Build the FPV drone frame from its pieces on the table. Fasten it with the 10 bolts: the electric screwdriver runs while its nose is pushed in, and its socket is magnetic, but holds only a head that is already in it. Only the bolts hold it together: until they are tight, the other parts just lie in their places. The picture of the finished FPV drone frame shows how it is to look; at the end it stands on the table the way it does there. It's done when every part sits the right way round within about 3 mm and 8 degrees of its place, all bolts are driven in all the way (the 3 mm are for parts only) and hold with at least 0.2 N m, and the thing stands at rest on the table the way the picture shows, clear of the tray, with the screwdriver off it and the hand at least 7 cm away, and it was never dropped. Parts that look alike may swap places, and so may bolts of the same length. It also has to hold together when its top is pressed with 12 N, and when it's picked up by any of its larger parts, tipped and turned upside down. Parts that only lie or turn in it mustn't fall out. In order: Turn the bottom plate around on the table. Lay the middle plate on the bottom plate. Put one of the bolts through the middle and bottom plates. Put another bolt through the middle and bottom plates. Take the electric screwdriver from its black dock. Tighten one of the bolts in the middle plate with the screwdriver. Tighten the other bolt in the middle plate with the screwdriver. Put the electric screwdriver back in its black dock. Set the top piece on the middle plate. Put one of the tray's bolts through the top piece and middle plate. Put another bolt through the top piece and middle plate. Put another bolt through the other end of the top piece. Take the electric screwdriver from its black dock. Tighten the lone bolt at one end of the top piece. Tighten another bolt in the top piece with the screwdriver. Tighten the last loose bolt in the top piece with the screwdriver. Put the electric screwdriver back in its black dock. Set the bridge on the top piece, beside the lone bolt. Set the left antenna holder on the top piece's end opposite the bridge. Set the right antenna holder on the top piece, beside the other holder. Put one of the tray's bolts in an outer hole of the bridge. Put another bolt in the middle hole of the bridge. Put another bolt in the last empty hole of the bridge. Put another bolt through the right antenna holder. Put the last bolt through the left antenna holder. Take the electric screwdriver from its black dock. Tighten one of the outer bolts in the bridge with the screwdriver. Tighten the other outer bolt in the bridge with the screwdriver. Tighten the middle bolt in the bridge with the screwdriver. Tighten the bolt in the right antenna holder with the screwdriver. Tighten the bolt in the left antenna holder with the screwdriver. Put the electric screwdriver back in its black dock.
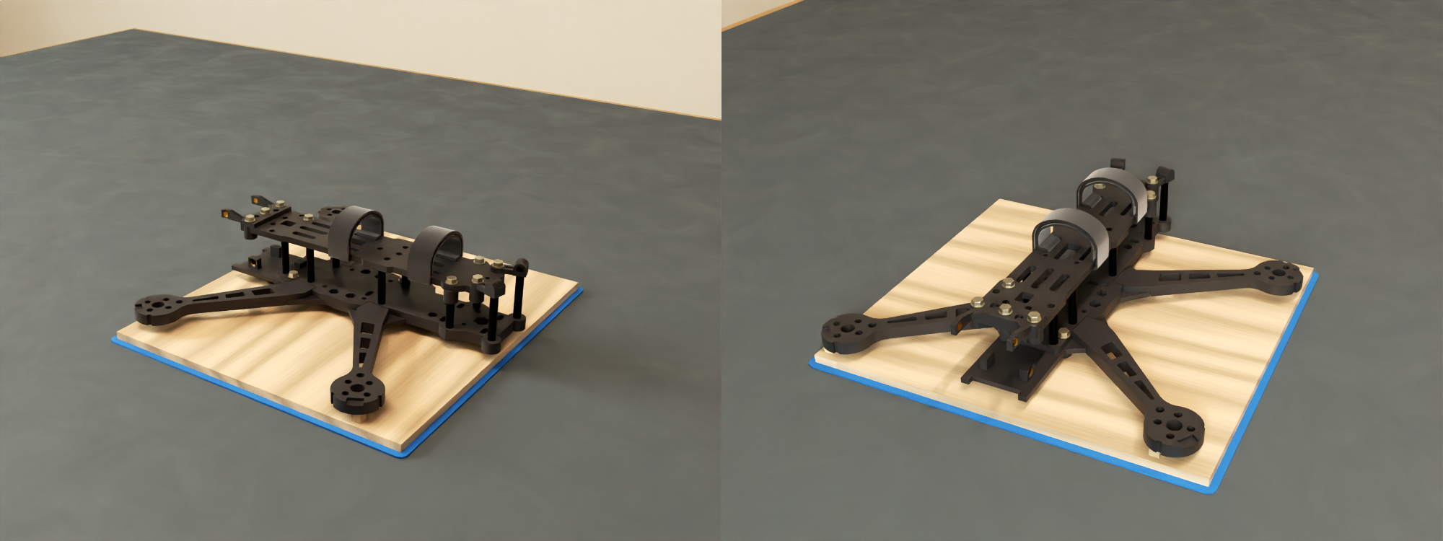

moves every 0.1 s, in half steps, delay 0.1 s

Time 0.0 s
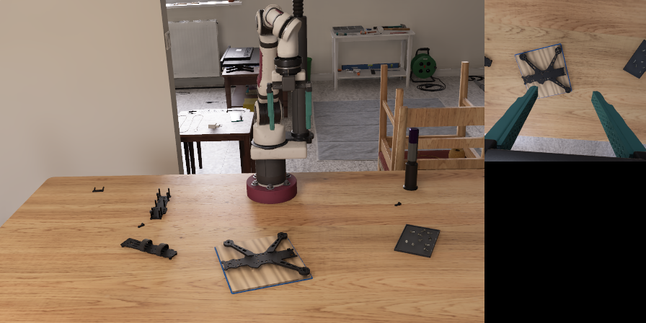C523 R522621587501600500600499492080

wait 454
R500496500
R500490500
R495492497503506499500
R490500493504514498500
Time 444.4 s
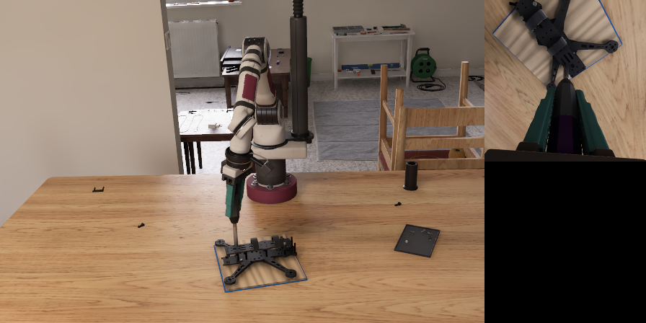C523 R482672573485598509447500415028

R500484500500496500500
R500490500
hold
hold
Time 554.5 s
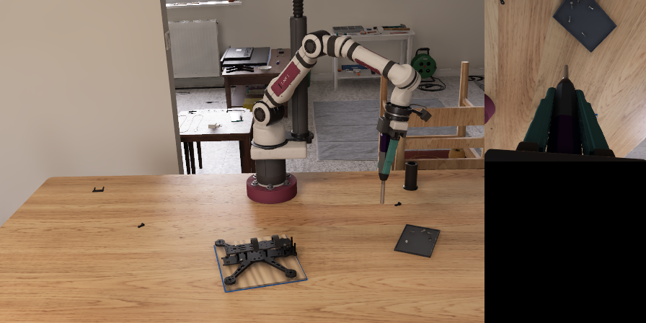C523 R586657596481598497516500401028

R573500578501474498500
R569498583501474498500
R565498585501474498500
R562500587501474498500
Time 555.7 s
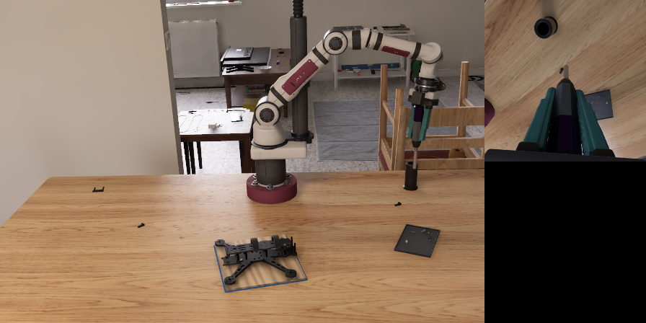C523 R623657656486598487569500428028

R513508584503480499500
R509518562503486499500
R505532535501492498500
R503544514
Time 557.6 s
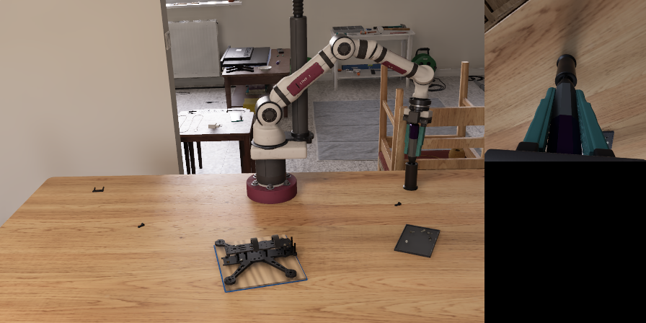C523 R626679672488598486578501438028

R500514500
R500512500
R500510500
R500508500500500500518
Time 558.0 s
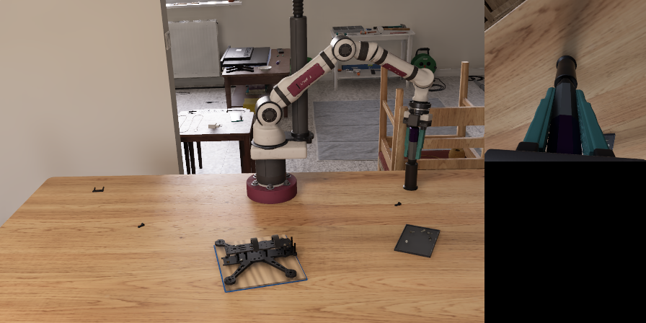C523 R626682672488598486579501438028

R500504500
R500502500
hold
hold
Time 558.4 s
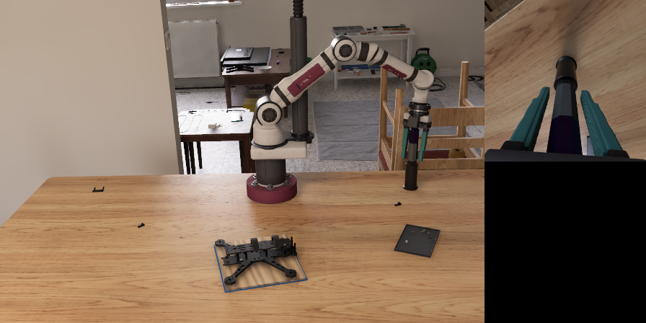C523 R626683672488598486578501438046

R502492501
R503482502
R504466505498498499500
R504446508497498501500
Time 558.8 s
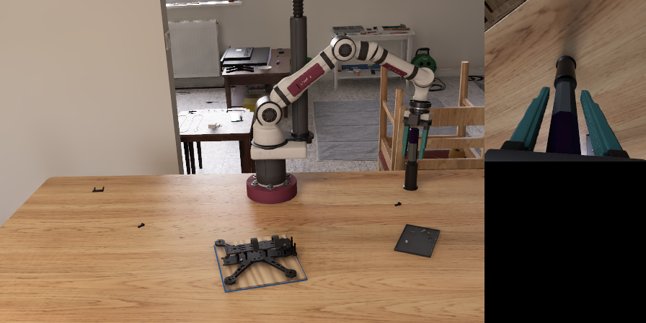C523 R626680672488598486578501438046

R508432510499498502500
R509426511
R509426511
R508428510500502500500
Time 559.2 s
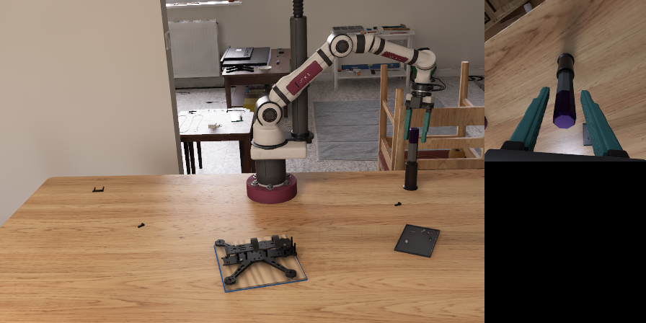C523 R628664675488598485579500439046

R506442509
R504460505501502498500
R503478502
hold
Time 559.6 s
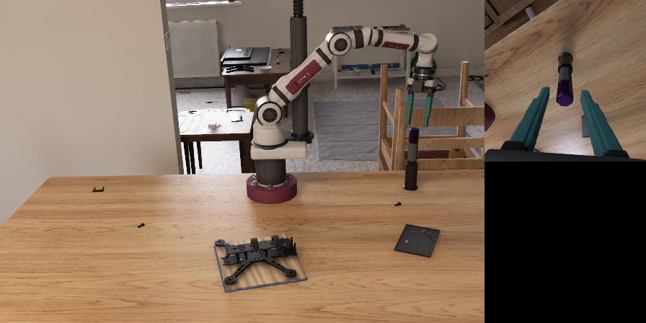C523 R629655676489598486579500438046

hold
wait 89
R500498500
R500492500
R499486497
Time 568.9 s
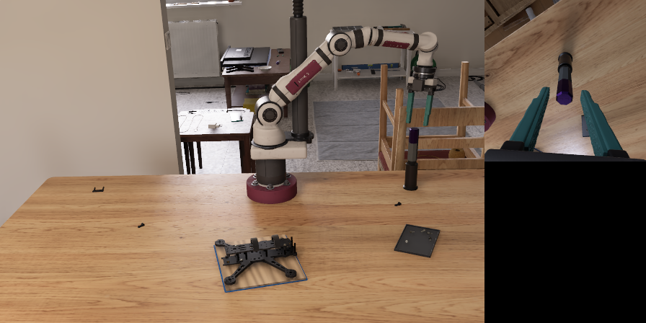C523 R629654676489598486579500438046

R501482484502500501500
R501480467502502501500
R502484441502504501500
R501490421502504501503
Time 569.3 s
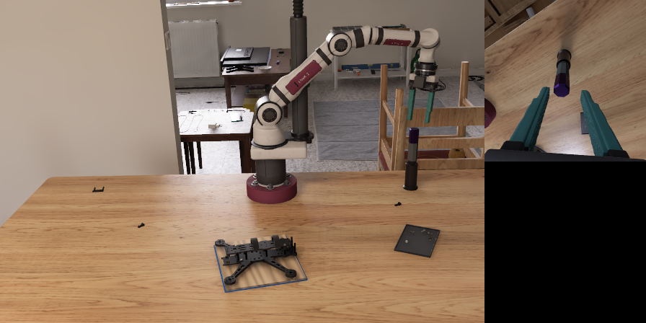C523 R629650673489598487578501438046

R499500405502506501500
R495506397502506501500
R490510394503506499495
R485510393503506499494
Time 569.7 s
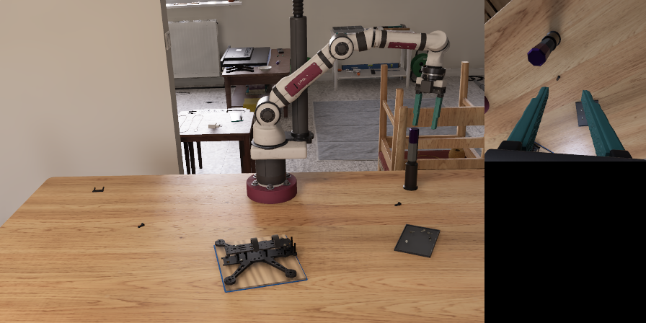C523 R629650651487599490575503434049

R481510393503506499500
R475510394500506500504
R470510395500506500514
R466510397500506500500
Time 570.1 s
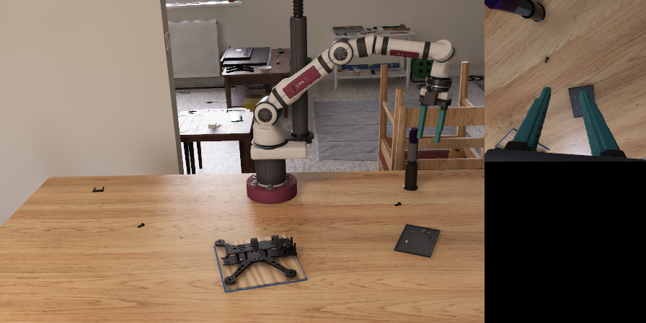C523 R625652631488599493573504431042

R463510398501506498500
R459510400501506498495
R452510403500506500500
R447510406500506500500
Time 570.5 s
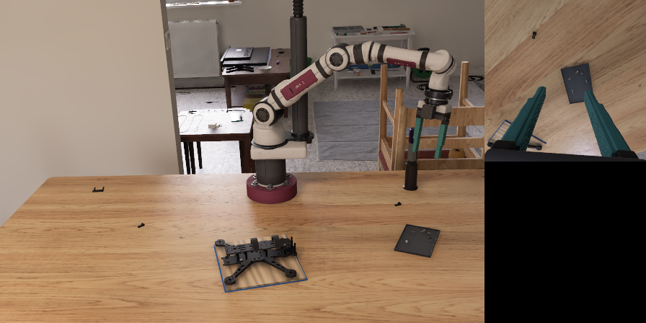C523 R616654609488599495569505428057

R443510409501506498500
R440510411501506498500
R433510414498506499500
R430510419498506499500
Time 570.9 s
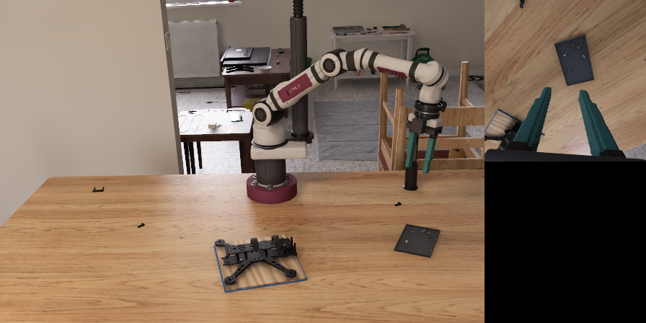C523 R602657588489599497566505425041

R427510422500506500500
R425512425500506500503
R421510427498506499500
R416510431498506499497
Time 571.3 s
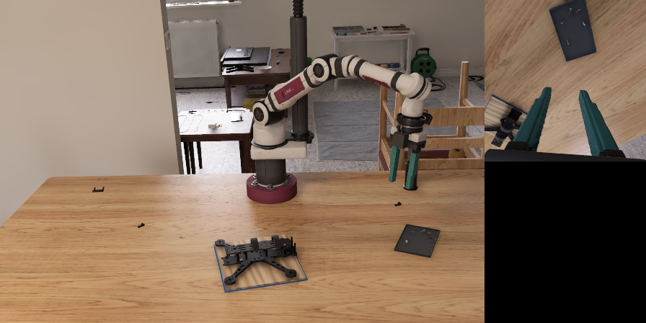C523 R587659571490600498562505422044

R413510436500506500500
R411510440500506500493
R408510443498506499500
R406510446498506499500
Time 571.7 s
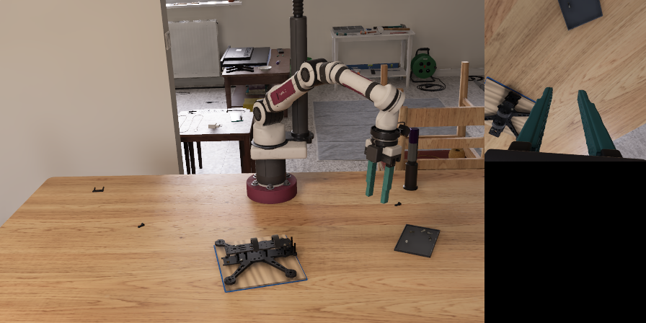C523 R568661558492600499559504419037

R404508449500506500500
R402508453500506500500
R402510460498506499500
R398510465498506499503
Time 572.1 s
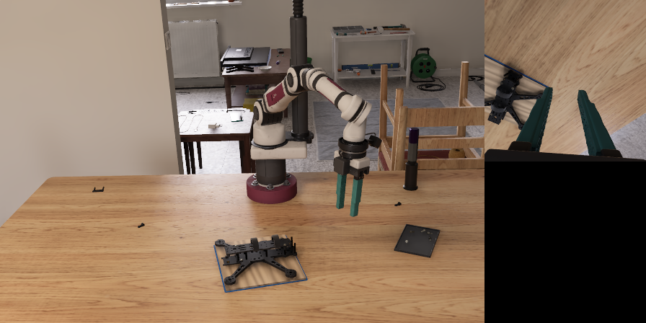C523 R547663548493600500555503417037

R398510469497506501500
R397510474497506501497
R395508477497506501500
R395508480500506500494
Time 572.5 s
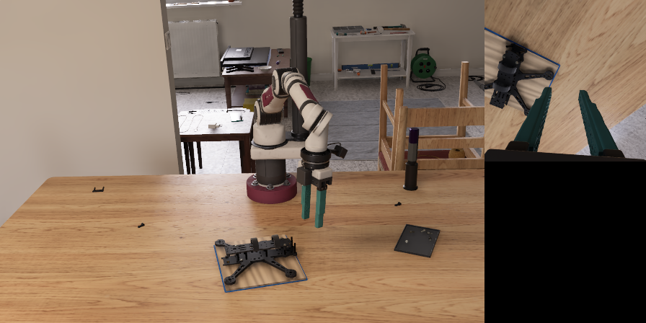C523 R525666542494600499552502414036

R395508484500506500500
R393510490497506501500
R392508495497506501500
R392508499499506502500
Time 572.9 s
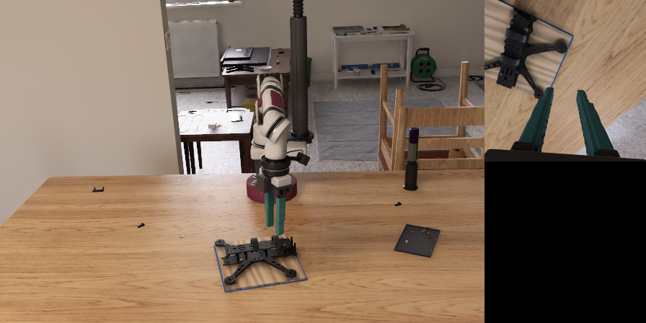C523 R502667539495600498548500412034

R393508505499506502503
R392510509497506501500
R393510512497506501500
R393510515499506502495
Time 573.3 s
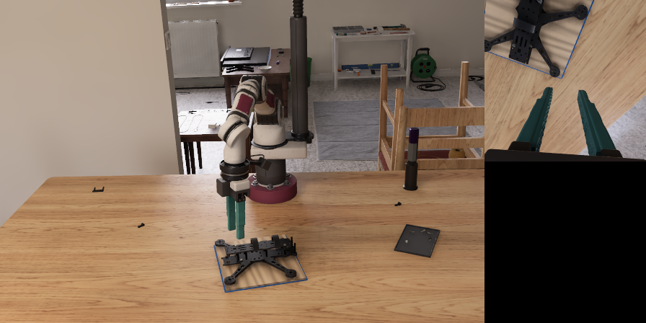C523 R479669541496600497544499410037

R394508520499506502500
R396508526499506502494
R397508531499506502500
R397510534499506502500
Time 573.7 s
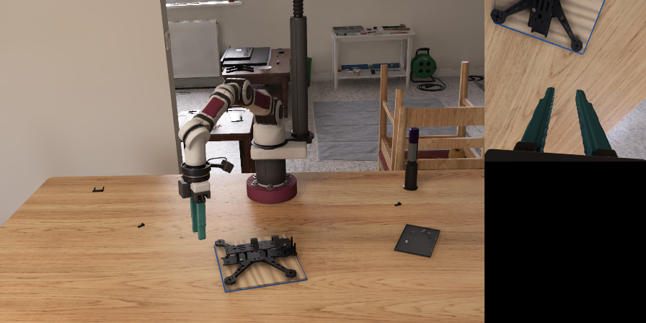C523 R457671546496600496540498408031

R399508538498506503500
R403508543498506503500
R405508547499506502500
R408510551499506502503
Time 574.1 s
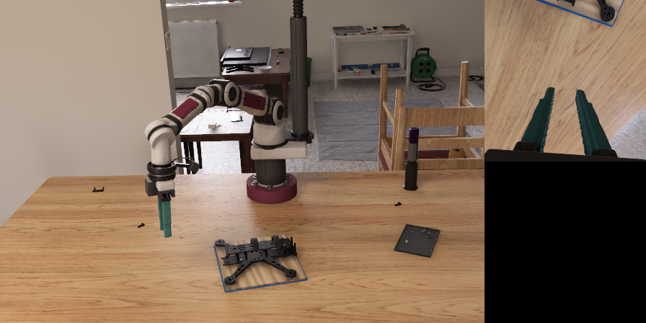C523 R438673553495600495537497407031

R407510555498506503500
R409508559499506504500
R411508563501508503495
R415508565499508502494
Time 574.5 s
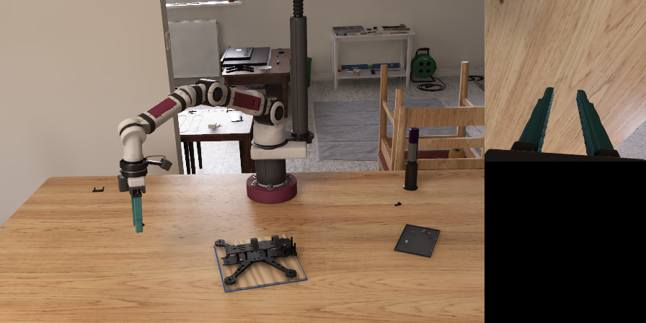C523 R418675565494600494533496406034

R417506569498506503500
R419508573499506504500
R424508574501506503500
R424510577501506503500
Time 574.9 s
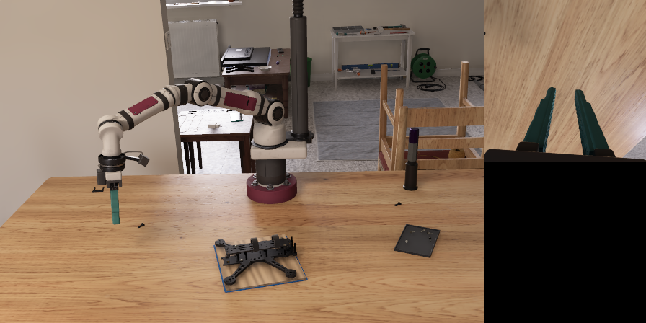C523 R399677582492599493527495404028

R428510582501506503500
R431510584499506504503
R436510587499506504500
R440508589501506503495
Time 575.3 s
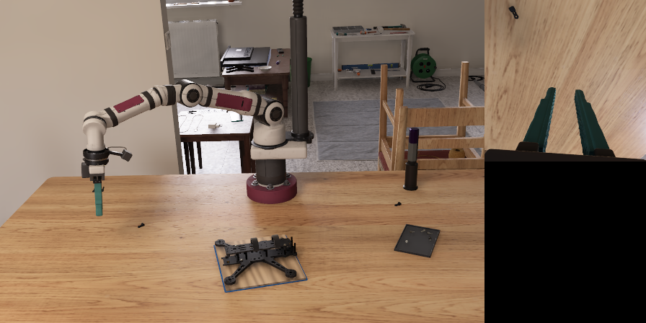C523 R384679600490599493523495403031

R441508591502506504500
R443508592502506504494
R448508595501506503500
R453508598501506503500
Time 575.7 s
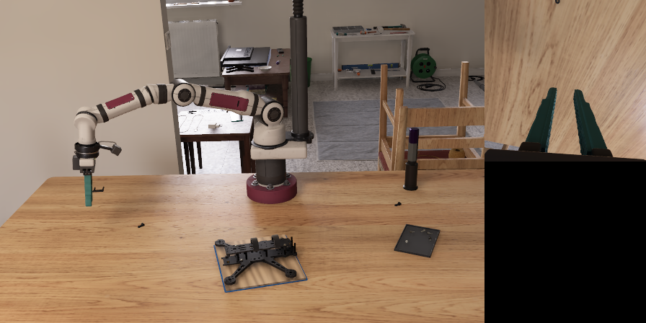C523 R373680617488599493520496402025

R457506599501506506500
R462508600501508506500
R466508600502508504503
R468510601502506504500
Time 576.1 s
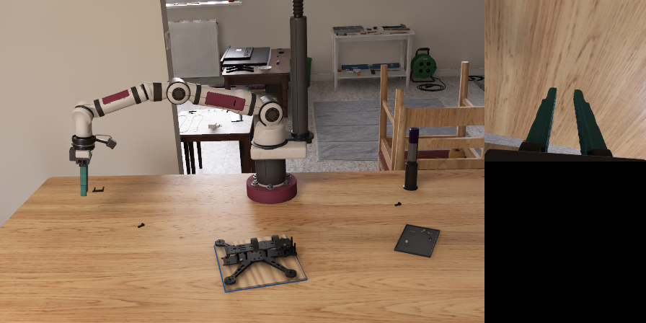C523 R364682638485599493515496401025

R471508604502506504500
R477508602502506504500
R483508604502506504495
R485510608503506502500
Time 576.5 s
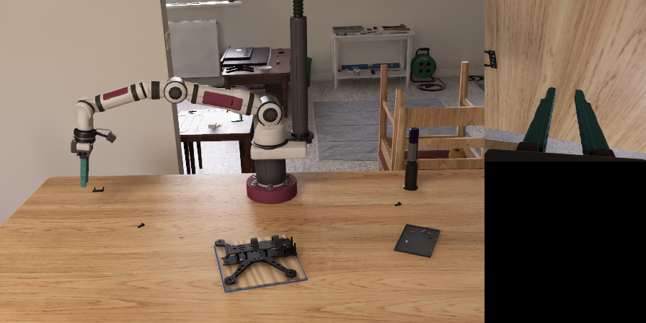C523 R358684660483598495511497401028

R489508609503506502500
R492508601503506502500
R496506563
R499502523502502501500
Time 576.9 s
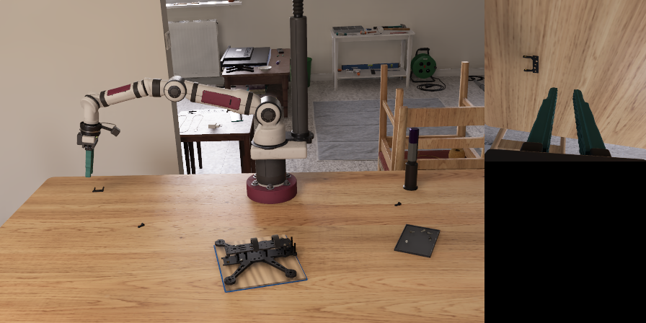C523 R356686684481598497506498400023

hold
hold
hold
R500504510500500500503
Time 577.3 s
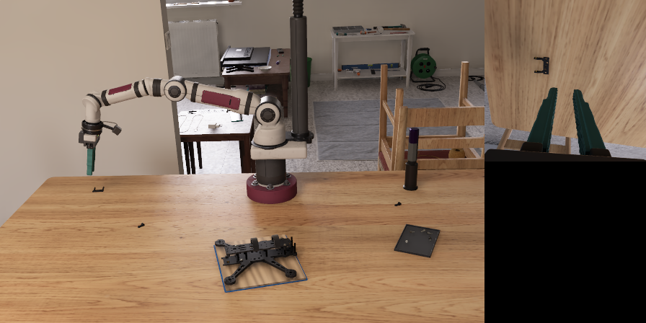C523 R356686685481598498506499400023

R500516539502502501500
R501530556501504503500
R502542547501504503496
R500550529
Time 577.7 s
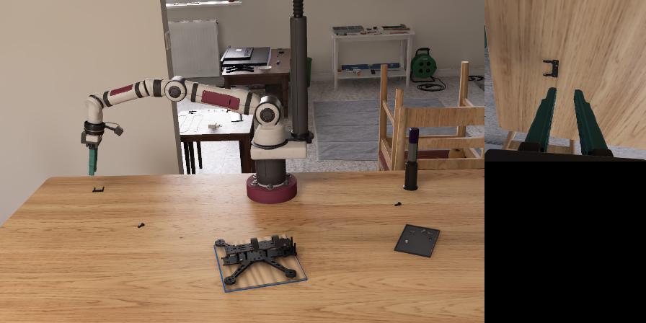C523 R356691693480598498504499400026

R499554512
R499548502
R500534500
R500518500
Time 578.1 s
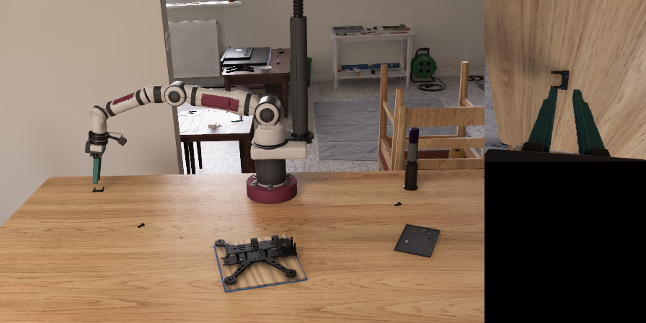C523 R356701696479598499504499400022

R500508500
hold
hold
hold
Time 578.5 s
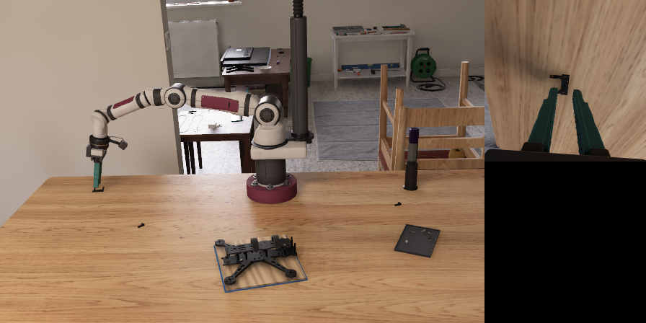C523 R356703696479598499504499400022

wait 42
R497504501
R497510501
R499518502
R499524502
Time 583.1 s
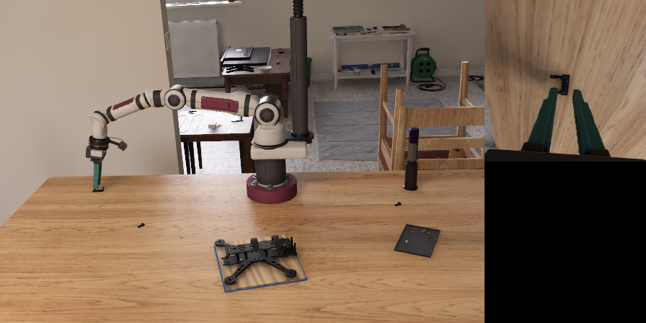C523 R356705696479598499504499400022

R500522500
R500518500502500501497
R500510500
hold
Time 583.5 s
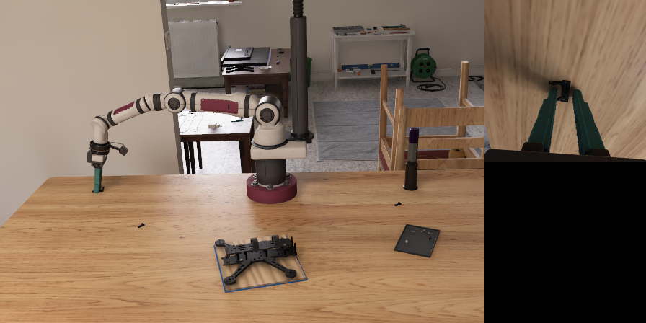C523 R356708696479598499504500400022

R500502500500500500497
hold
R500502500500500500497
hold
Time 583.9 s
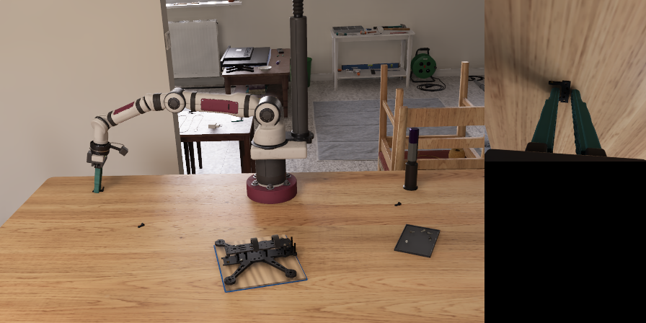C523 R356708696479598499504500400015

R500502500500500500497
hold
R500502500500500500497
hold
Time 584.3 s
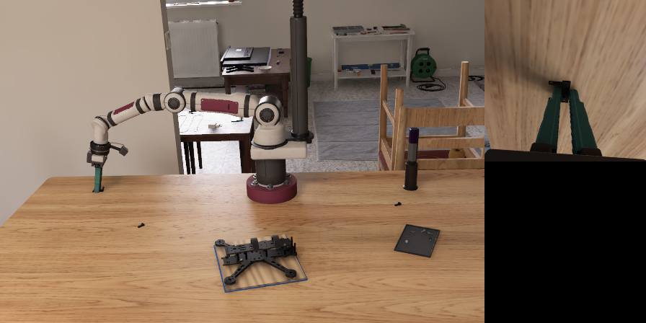C523 R356708696479598499504500400012

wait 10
R500498500
R503490499
R511482498499500497500
R524480497
R539482495
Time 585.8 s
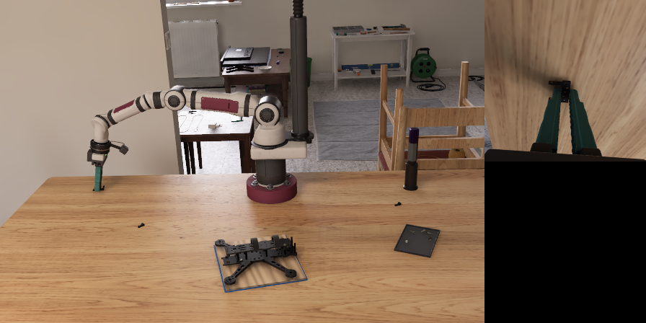C523 R357706696480598499504500400012

R553490493
R556498492
R549506492500498500500
R532514495
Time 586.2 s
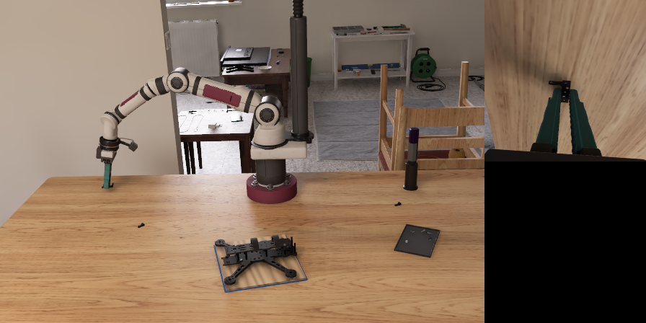C523 R368704694479598499504500400012

R516518498
R506518499
R503512499
R500506500
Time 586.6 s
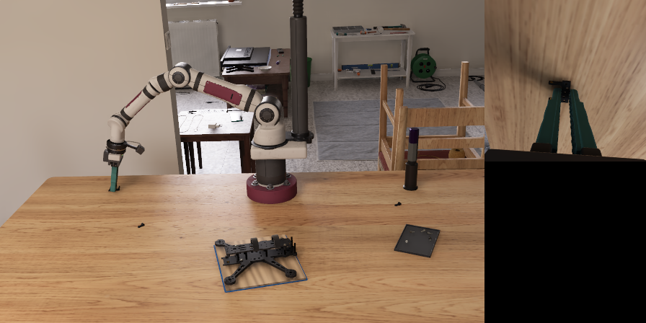C523 R371708694479598499504500400012

hold
hold
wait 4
R500502500500502500511
hold
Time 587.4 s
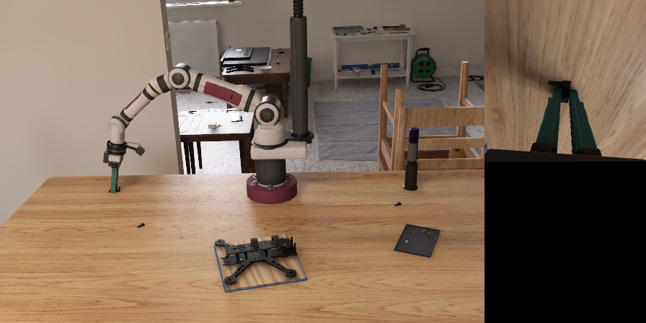C523 R371708694479598499504500400012

R502502501500500500500
hold
R502500501
R500496500
